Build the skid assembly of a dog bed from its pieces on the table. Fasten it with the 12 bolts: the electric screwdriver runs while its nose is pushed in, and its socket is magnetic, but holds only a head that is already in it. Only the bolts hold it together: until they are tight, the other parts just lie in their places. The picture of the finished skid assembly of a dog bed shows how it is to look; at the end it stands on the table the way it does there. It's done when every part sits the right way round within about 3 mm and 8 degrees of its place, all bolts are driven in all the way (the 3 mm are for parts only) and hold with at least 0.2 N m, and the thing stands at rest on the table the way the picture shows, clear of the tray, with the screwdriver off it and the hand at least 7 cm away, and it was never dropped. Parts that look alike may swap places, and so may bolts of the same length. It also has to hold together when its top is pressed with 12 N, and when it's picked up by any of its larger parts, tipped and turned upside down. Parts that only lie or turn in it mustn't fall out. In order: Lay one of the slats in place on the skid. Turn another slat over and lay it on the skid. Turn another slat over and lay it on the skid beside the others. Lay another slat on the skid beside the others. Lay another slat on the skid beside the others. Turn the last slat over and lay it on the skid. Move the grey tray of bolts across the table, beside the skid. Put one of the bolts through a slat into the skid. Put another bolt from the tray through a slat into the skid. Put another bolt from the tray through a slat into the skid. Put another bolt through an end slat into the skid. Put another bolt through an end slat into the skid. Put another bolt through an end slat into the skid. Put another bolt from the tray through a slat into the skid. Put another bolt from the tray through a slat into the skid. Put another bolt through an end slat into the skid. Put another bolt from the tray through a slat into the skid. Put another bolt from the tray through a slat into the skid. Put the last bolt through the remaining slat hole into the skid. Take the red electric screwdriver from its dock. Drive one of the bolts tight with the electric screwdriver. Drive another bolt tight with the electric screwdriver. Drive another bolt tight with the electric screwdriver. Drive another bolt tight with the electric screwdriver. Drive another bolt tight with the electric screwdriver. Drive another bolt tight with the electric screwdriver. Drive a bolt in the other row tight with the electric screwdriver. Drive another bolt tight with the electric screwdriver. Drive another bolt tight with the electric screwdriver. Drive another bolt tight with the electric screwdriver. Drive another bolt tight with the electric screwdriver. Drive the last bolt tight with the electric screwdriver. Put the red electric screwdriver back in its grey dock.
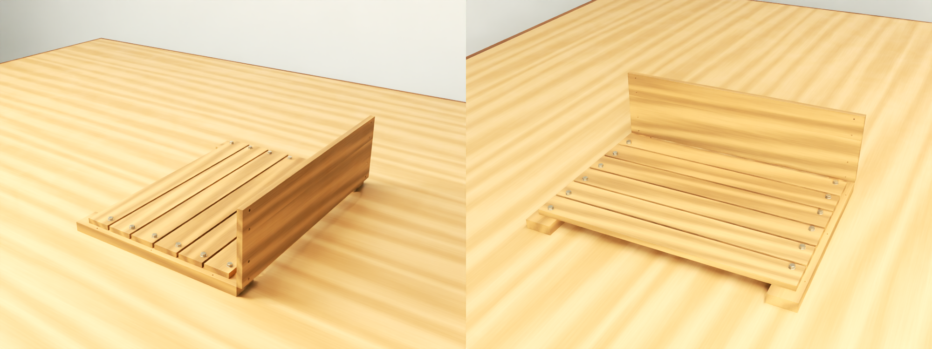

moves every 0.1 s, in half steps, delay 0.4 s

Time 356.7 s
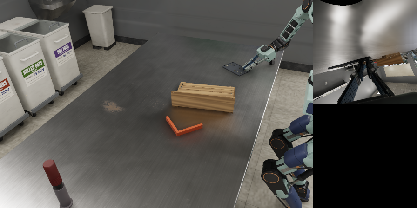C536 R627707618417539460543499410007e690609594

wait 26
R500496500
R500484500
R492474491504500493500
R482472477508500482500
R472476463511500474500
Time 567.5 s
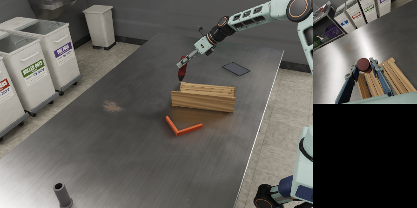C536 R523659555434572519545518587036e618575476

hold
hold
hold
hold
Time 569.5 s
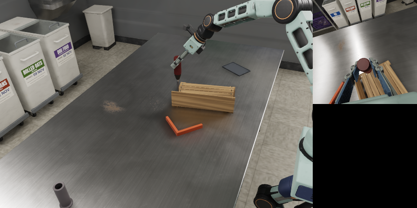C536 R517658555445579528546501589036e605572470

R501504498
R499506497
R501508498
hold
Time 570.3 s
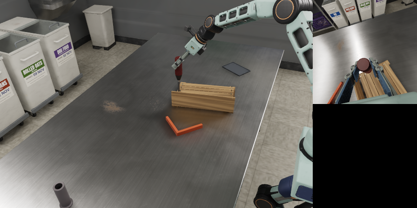C536 R518660556445578528546501589036e606573471

hold
R496512499
hold
hold
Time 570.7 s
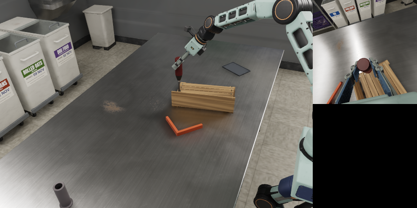C536 R518661556446579529547500589036e606573471

R500512500
hold
hold
R500512500
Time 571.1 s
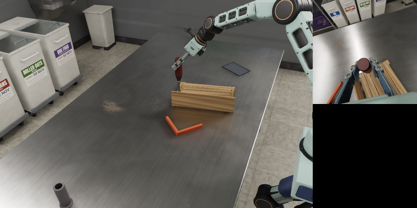C536 R518661555445579528546500589036e606573471

hold
R500512500
hold
R500512500
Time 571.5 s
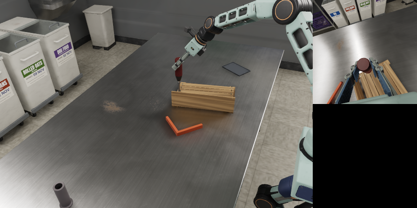C536 R518661556445579528546501589036e606574471

hold
hold
R500512500
hold
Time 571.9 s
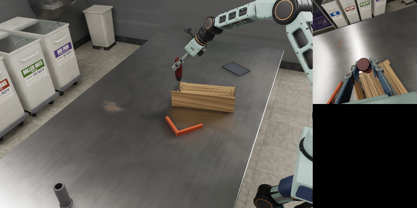C536 R518662555445579528546501589036e606574472

R500512500
hold
R500512500
hold
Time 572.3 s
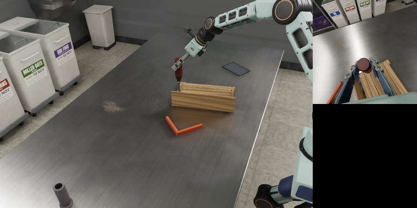C536 R518662555445579528546501589036e606574472

R500512500
hold
R500514500
hold
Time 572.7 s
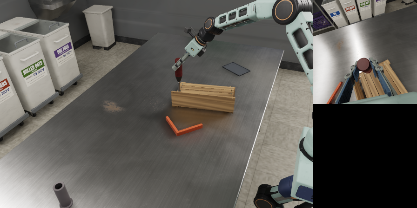C536 R518662555445579528546501589036e606574472

R500514500
hold
R499514502
hold
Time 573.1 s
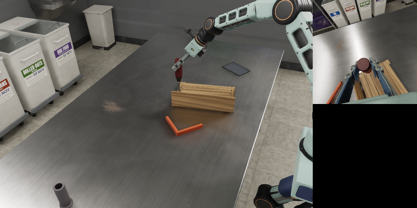C536 R518662555445579528546501589036e606574472

R500514500
hold
R500514500
R499516502
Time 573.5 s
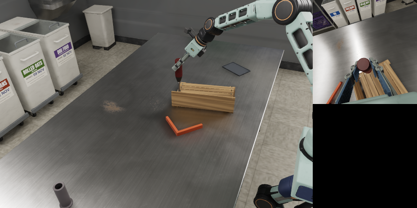C536 R518662556445579528546501589036e606574472

hold
hold
hold
R500514500
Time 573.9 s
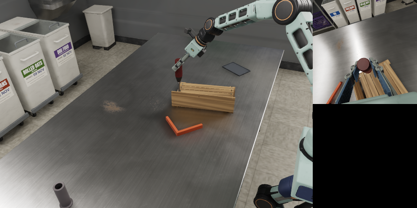C536 R518663555445579528546501589036e606574472

hold
hold
hold
hold
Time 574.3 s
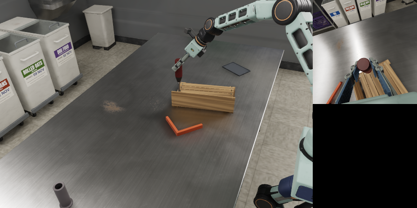C536 R518663555445579528546501589036e606574472

hold
hold
hold
R501510503499500502500
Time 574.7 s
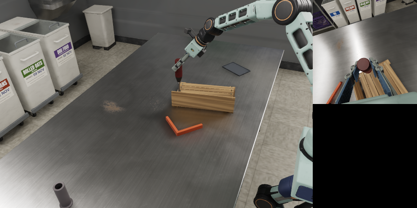C536 R518663555445579528546501589036e606574472

R509500505496500505500
R518496510492500510500
R532502517489500520500
R541506522485500525500
